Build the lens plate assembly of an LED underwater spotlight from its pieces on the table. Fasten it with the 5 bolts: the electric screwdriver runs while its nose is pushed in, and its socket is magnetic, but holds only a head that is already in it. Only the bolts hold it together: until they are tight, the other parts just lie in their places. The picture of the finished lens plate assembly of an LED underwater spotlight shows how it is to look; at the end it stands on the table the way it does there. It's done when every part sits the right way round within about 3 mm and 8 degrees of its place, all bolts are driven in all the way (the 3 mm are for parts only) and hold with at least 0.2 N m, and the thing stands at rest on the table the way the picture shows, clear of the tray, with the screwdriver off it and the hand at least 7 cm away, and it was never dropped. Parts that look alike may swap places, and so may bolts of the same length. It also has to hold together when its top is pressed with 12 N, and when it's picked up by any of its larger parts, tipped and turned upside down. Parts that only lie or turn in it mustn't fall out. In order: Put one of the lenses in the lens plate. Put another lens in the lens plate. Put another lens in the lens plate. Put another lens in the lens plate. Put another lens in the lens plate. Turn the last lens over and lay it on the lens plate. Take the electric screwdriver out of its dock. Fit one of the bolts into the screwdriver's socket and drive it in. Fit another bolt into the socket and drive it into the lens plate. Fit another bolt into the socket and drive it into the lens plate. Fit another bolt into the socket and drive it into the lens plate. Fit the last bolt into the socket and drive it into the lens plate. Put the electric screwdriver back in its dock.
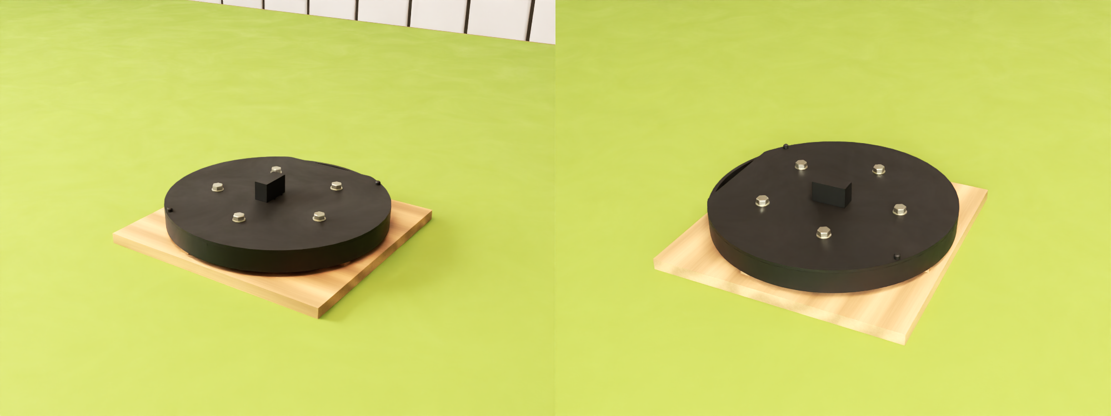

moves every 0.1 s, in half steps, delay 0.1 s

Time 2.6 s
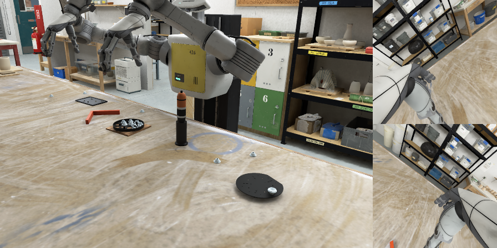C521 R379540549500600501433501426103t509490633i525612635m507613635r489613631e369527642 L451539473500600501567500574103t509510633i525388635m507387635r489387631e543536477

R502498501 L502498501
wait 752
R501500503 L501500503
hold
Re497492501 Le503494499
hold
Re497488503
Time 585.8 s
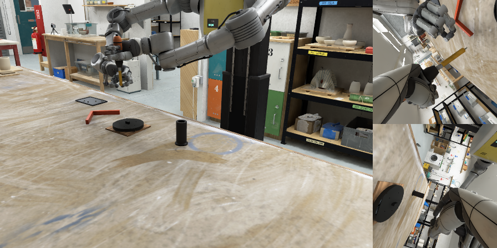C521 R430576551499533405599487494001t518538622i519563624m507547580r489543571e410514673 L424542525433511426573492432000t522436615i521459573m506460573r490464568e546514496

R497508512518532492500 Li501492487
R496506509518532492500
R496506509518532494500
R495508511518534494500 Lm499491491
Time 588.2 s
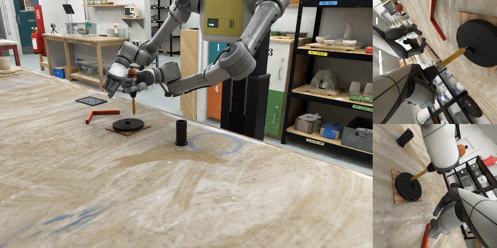C521 R416590565460591489499488401001t518538622i519563624m507547580r489543571e444562681 L442575528470509405595493470000t522436615i522459573m506460573r490464567e545543514

R488508512499532482500 L502516501
R486508512499534482500 L504510502
R487508510499534482500 L504504502m500491490
R489510511499532482500
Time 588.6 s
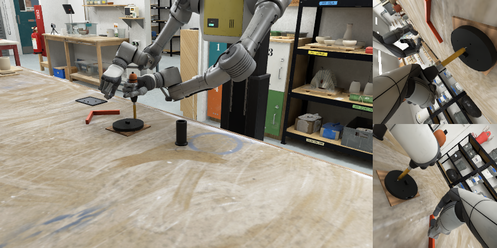C521 R413593568472596496474488404001t518538622i519563624m507547580r489543571e449566677 L442578528470509405595493470000t522436615i522459573m506460573r490464567e545544515

R490508509499530482500 Lr499491493
R489506511499530482500 L502496501
R490506509500528485500
R490506509499524487500 Lm499491490
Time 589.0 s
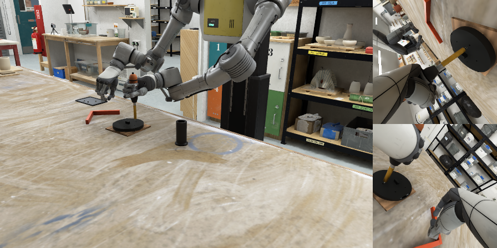C521 R411595570485599500452492413001t518538622i519563624m507547580r489543571e453570674 L442578528470509405595493470000t522436615i522459573m506460573r490464567e545544515

R492506508499522487500
R495504507500520489500
R496504505499518491500 Lr499491492
R494502504499514493500 Lm500491490
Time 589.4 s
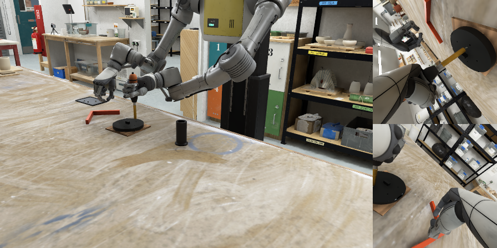C521 R409597571494600501439497421001t518538622i519563624m507547580r489543571e455571671 L442578528470509405595493470000t522436615i522459573m505460573r490464567e545544515

R496502505500512494500
R498500504500510496500 Li501492486
R498500504500508496500
hold
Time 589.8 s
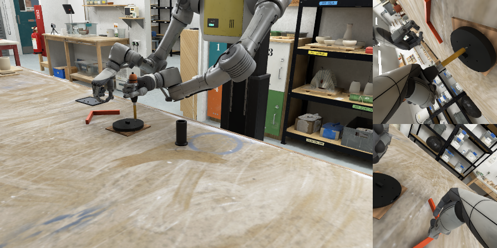C521 R408597572499600500432500427001t518538622i519563624m507547580r489543571e456572670 L442578528470509405595493470000t522436615i522459573m506460573r490464567e545544515

hold
hold
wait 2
Lm501491490
hold
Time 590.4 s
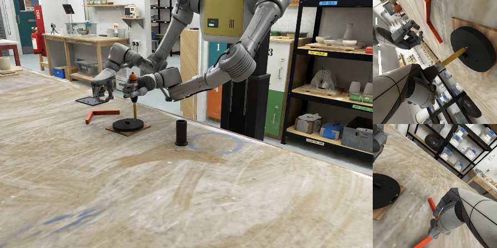C521 R408598572500600501431500427001t518538622i519563624m507547580r489543571e456572670 L442578528470509405595493470000t522436615i522459573m506460573r490464567e545544515

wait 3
Lm500491490
hold
hold
Li500492486
hold
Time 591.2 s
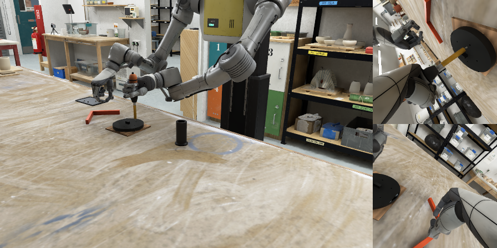C521 R408598572500600501431500427001t518538622i519563624m507547580r489543571e456572670 L442578528470509405595493470000t522436615i521459573m506460573r490464567e545544515

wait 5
Lm499491490
hold
hold
Lt502492495
Lm500491490
Li501492486
hold
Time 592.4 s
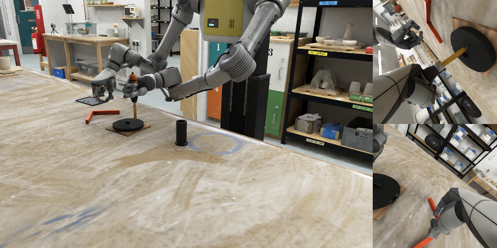C521 R408598572500600501431500427001t518538622i519563624m507547580r489543571e456572670 L442578528470509405595493470000t522436615i522459573m506460573r490464567e545544515

hold
hold
Lm501491490
hold
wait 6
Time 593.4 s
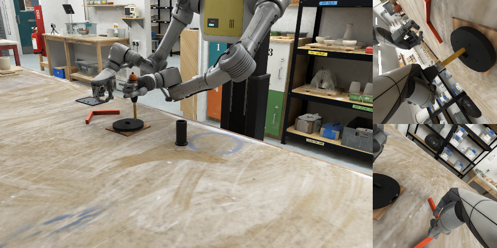C521 R408598572500600501431500427001t518538622i519563624m507547580r489543571e456572670 L442578528470509405595493470000t522436615i522459573m506460573r490464567e545544515

hold
hold
Lm500491490
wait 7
Lm499491490
Lr499491492
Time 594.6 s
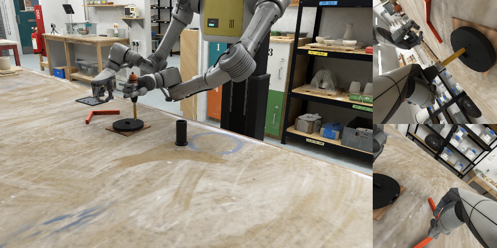C521 R408598572500600501431500427001t518538622i519563624m507547580r489543571e456572670 L442578528470509405595493470000t522436615i522459573m505460573r490464567e545544515

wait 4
L504498502m500492490
L506502502
L506504502
L504504502m501491489
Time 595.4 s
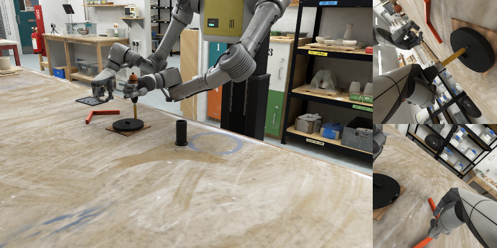C521 R408598572500600501431500427001t518538622i519563624m507547580r489543571e456572670 L442579528470509405595493470000t522436615i522459573m505460573r490464567e545545516

L504502502
L504502502
hold
L504500500
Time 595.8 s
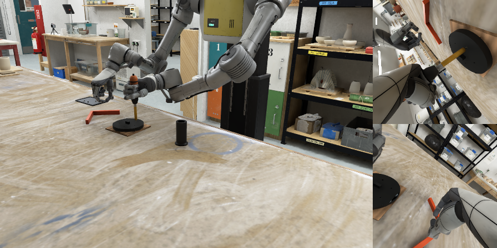C521 R408598572500600501431500427001t518538622i519563624m507547580r489543571e456572670 L443580528470509405595493470000t522436615i522459573m506460573r490464567e545545516

hold
L506498502m500491490
hold
hold
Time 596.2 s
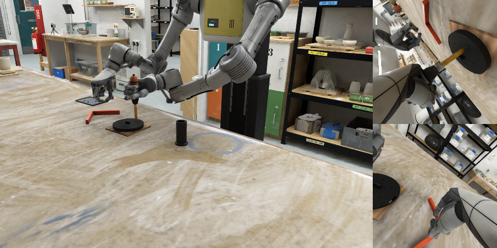C521 R408598572500600501431500427001t518538622i519563624m507547580r489543571e456572670 L443580528470509405595493470000t522436615i522459573m506460573r490464567e545545516

L501498503
hold
L502496501
L503496499
hold
L504498500
